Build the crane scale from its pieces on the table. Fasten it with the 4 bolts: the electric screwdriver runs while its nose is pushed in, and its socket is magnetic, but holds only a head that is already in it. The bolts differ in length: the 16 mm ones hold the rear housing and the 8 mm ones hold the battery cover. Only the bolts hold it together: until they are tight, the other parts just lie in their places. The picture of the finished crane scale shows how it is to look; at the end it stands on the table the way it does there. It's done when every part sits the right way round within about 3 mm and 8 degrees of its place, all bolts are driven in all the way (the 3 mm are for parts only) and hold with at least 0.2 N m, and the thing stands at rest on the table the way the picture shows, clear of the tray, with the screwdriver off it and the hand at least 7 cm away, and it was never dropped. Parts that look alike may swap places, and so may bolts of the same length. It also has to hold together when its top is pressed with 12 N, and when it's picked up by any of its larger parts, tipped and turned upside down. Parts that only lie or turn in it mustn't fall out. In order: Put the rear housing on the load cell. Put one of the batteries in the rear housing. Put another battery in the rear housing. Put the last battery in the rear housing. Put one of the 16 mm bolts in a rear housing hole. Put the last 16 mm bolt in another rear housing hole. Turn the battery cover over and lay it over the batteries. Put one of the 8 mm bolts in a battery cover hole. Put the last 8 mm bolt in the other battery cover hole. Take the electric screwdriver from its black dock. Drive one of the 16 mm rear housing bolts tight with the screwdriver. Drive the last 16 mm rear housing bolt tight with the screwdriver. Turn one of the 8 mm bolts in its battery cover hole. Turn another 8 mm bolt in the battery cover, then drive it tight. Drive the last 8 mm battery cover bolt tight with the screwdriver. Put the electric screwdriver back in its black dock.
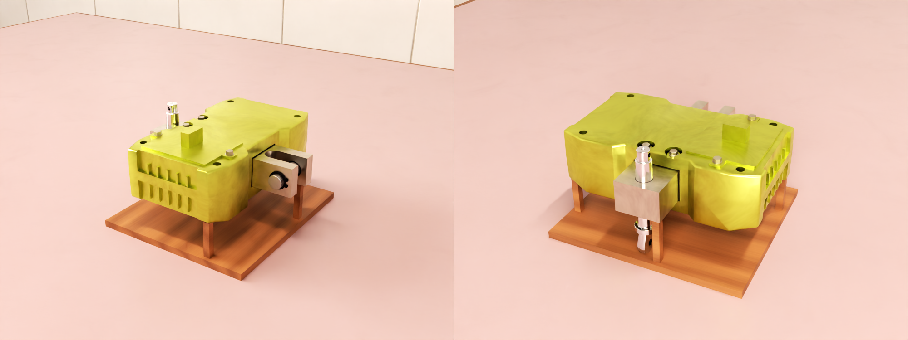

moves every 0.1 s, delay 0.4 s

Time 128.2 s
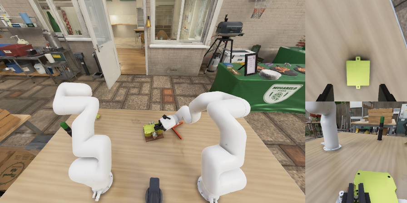C542 R505679366409522464463501593006e575582324 L353686419499600499550501587065e412589339

R500503500
R500500500
hold
hold
hold
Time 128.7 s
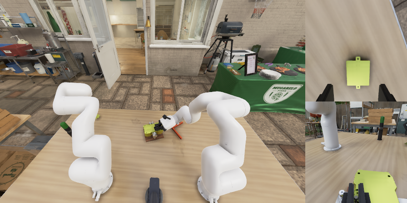C542 R506679366409521464463501593006e575583324 L353686419499600499550501587065e412589339

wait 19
R500500500501500500500
R500499500
hold
R501501500
hold
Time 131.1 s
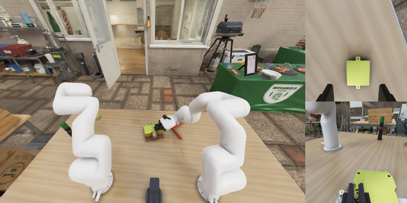C542 R506679366409521464463501593006e575582324 L353686419499600499550501587065e412589339

R500502500
R500502500
R500500500
hold
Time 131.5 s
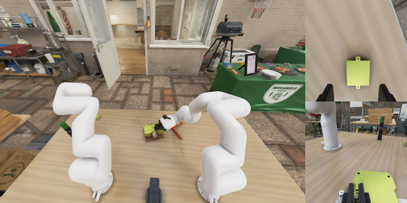C542 R506679366409522464463500593006e575582324 L353686419499600499550501587065e412589339

hold
hold
hold
hold
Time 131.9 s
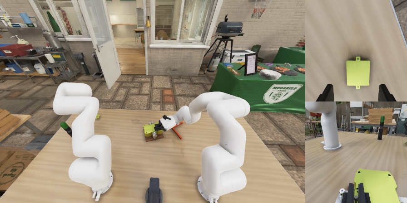C542 R506680366409522464463500593006e575582324 L353686419499600499550501587065e412589339

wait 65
R499500500
R499501500
hold
R500502501
R500504501
R500505500500500500500
hold
R500500500
hold
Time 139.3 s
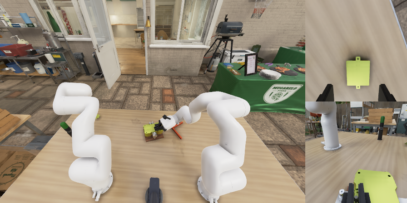C542 R506680366409522464463500593006e575582324 L353686419499600499550501587065e412589339

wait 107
R501500499
hold
R501500499
R501500499
hold
hold
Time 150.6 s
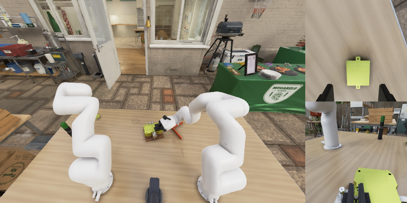C542 R506681366409522464463500593006e575583325 L353686419499600499550501587065e412589339

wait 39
R500500500500500500514
R500500500500500500508
hold
hold
hold
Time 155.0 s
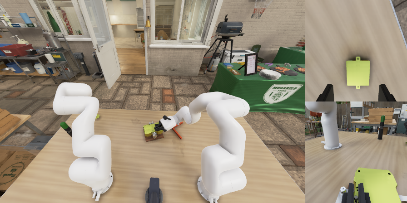C542 R506681365409522464463500593006e575583324 L353686419499600499550501587065e412589339

R500498500
R500496500
R500492500
R500489499
